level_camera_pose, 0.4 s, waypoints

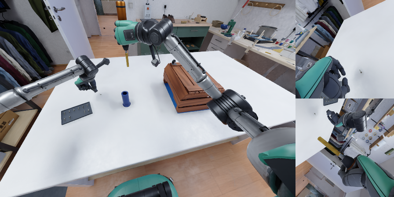R -99 139 510, -24 13 96, -95 15 -26, 0, tips 35 63 103, 20 37 68, 6 36 68, -9 32 64, -22 31 62. L -301 408 420, 3 100 -1, 84 -4 -54, 0, tips 17 -36 106, 18 -58 108, 6 -43 75, -10 -40 66, -21 -39 60. Base. Head -14 37. Camera 1243, 3 74 67, 100 -4 0
R475535378476513596405515474000t500500500i500500500m500500500r500500500l500500500 L425602355503600499584496446000t500500500i500500500m500500500r500500500l500500500 B500500500 E500500

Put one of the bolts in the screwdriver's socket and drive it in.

R475535377476513596405515474000t499502499i501508487m499511491r499511488l499511486 L424602356500600500585500448000l500500499
